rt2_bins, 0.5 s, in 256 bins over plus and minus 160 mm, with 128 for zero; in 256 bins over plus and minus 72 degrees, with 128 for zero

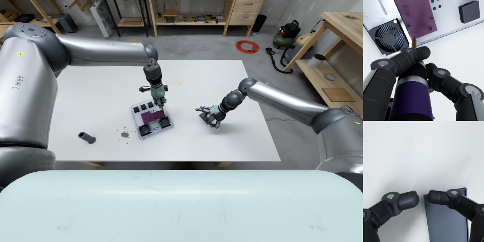R 493 -166 87, -1 35 -94, 82 54 19, 9, tips 0 -14 129, 23 103 129, 0 12 131, -23 103 129. L 596 122 164, 6 -3 -100, 100 0 6, 24, tips 0 9 144, 23 -1 147, 0 -33 146, -23 10 140. Base. Head 0 60. Camera 123 0 750, 49 0 -87, 0 -100 0

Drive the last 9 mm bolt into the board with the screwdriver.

0 154 129 118 115 106 196 237 128 128 128 128 128 128 128 128 128 128 128 128 128 128 128 128 128 128 236 128 128 128 128 128 128 128 128 128 128 128 128 128 128 128 128 128
